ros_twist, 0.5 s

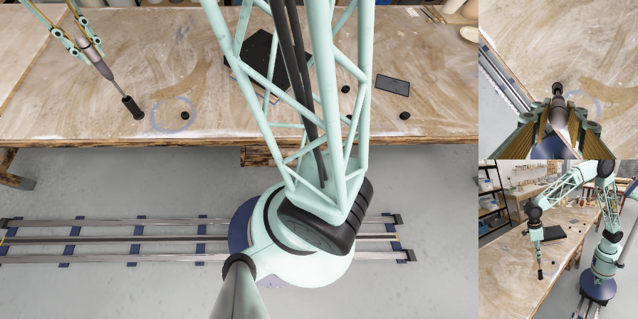R 685 349 296, 0 -2 -100, 33 -94 2, 31. Base. Head -26 65. Camera 35 184 653, 38 -19 -91, -44 -90 0

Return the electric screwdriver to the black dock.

twist: {linear: {x: 0.000, y: 0.000, z: -0.124}, angular: {x: 0.00, y: 0.00, z: 0.00}}
gripper: {position: 0.000}
cmd_vel: {linear: {x: 0.000, y: 0.000}, angular: {z: 0.000}}
head: {pan: 0.00, tilt: 0.00}
